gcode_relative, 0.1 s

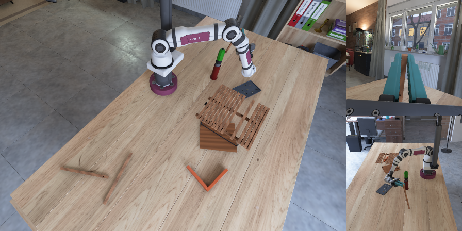R 239 432 212, -63 70 34, 75 66 0, 10. Camera 410 -489 725, -28 41 -87, 82 57 0

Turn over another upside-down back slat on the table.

G91 G1 X5.5 Y-5.2 Z-4.5 A-1.1 B-0.9 C-0.2 S8.1
